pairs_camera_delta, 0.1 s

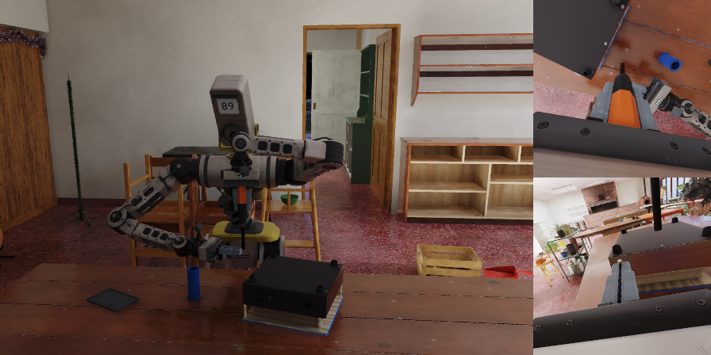R -99 253 1544, 97 5 -26, -26 20 -94, 2. L -77 94 1441, 1 98 20, -100 0 7, 27. Base. Camera 702, -1 -98 -21

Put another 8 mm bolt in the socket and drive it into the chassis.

R: position x=+5 y=+1 z=-2 rotation rx=+0.0 ry=+0.0 rz=+0.1 grip=-2 | L: position x=-8 y=-11 z=+43 rotation rx=+0.3 ry=+0.0 rz=+0.0 grip=-19 | base forward=+0 left=+0 turn_left=+0.0
